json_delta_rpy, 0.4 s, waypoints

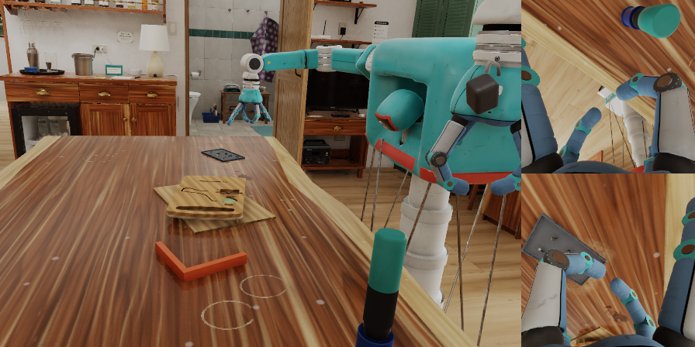R 422 -551 882, 0 1 -100, -49 87 1, 12, tips 0 -13 111, 90 0 114, 0 12 110, -90 0 114. L 303 588 1031, 0 0 -100, 100 -1 0, 26, tips 0 20 111, 96 0 109, 0 -20 111, -92 0 112. Base. Camera 577 951 1166, -13 -94 -30, -99 12 5

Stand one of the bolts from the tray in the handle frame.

{"right": {"position": {"x": 0.0, "y": 0.3, "z": 0.0}, "rotation": {"roll": -0.1, "pitch": 0.0, "yaw": 0.3}, "grip": 0.08, "thumb": {"thumb_x": 0.0, "thumb_y": 1.0, "thumb_z": 0.0}, "index": {"index_x": 1.5, "index_y": 0.0, "index_z": -1.2}, "middle": {"middle_x": 0.0, "middle_y": -0.9, "middle_z": 0.0}, "ring": {"ring_x": -0.8, "ring_y": 0.0, "ring_z": -0.7}}, "left": {"position": {"x": -1.1, "y": 0.0, "z": 0.8}, "index": {"index_x": 0.0, "index_y": 0.0, "index_z": 0.2}, "middle": {"middle_x": 0.0, "middle_y": -0.1, "middle_z": -0.1}, "ring": {"ring_x": -3.6, "ring_y": 0.0, "ring_z": -3.5}}, "base": {"forward": 21.1, "left": 0.0, "turn_left": 0.0}}
